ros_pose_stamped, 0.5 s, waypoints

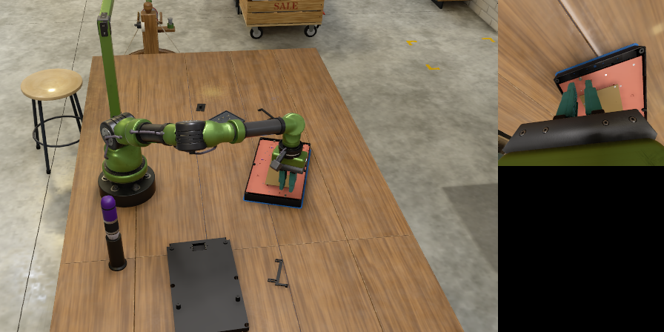R 474 -101 816, 0 0 -100, -88 47 0, 18. Camera 143 -1389 1902, 13 78 -61, 99 -14 3
pose: {position: {x: 0.4740, y: -0.1011, z: 0.8162}, orientation: {x: -0.515, y: 0.857, z: 0.000, w: 0.000}}
gripper: {position: 0.0180}

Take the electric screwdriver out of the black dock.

pose: {position: {x: 0.4499, y: -0.1205, z: 0.8637}, orientation: {x: -0.426, y: 0.905, z: 0.002, w: 0.006}}
gripper: {position: 0.0580}
